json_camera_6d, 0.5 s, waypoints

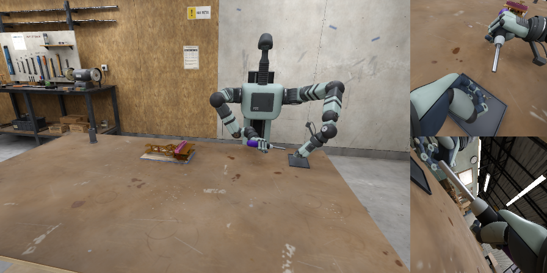R 294 93 1133, -1 90 -45, 27 -43 -86, 0, tips 29 53 87, 17 30 59, 4 30 58, -7 27 53. L 480 91 1179, -18 35 92, 67 -64 38, 0, tips 15 -33 91, 16 -43 92, 6 -37 53, -8 -37 47. Base. Camera 526, 0 -94 -34
{"right": {"position": [0.294, 0.093, 1.133], "rotation": [0.964, 0.125, 0.236, 0.267, -0.427, -0.864], "gripper": 0.000, "thumb": [0.029, 0.053, 0.087], "index": [0.017, 0.030, 0.059], "middle": [0.004, 0.030, 0.058], "ring": [-0.007, 0.027, 0.053]}, "left": {"position": [0.480, 0.091, 1.179], "rotation": [-0.723, -0.681, 0.117, 0.667, -0.644, 0.375], "gripper": 0.000, "thumb": [0.015, -0.033, 0.091], "index": [0.016, -0.043, 0.092], "middle": [0.006, -0.037, 0.053], "ring": [-0.008, -0.037, 0.047]}, "base": [0.000, 0.000, 0.000]}

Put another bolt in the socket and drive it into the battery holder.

{"right": {"position": [0.306, 0.098, 1.136], "rotation": [0.966, 0.121, 0.227, 0.257, -0.422, -0.869], "gripper": 0.000, "thumb": [0.029, 0.055, 0.086], "index": [0.018, 0.038, 0.047], "middle": [0.005, 0.038, 0.048], "ring": [-0.008, 0.037, 0.046]}, "left": {"position": [0.478, 0.087, 1.181], "rotation": [-0.828, -0.557, -0.072, 0.477, -0.765, 0.433], "gripper": 0.000, "thumb": [0.017, -0.045, 0.084], "index": [0.019, -0.030, 0.082], "middle": [0.006, -0.037, 0.053], "ring": [-0.008, -0.037, 0.047]}, "base": [0.000, 0.000, 0.000]}
